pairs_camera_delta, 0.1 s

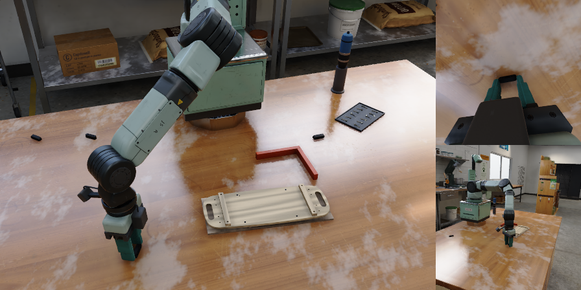R -190 226 980, 6 81 59, -21 58 -78, 36. Camera 1541, 0 -81 -59

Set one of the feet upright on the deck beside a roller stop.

position x=+2 y=-1 z=-1 rotation rx=+1.2 ry=-3.4 rz=+4.6 grip=-4
